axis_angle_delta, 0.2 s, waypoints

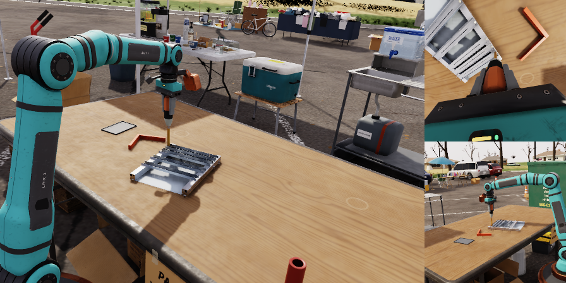R 728 178 193, 1 -1 -100, 4 100 -1, 34. Base. Camera -182 -840 659, 70 59 -40, 67 -74 8

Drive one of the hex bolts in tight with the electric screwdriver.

position: 0.2 0.0 0.0; rotation: 0.21 0.98 0.01 1.4; gripper: 2.4
base: 0.0 0.0 0.0
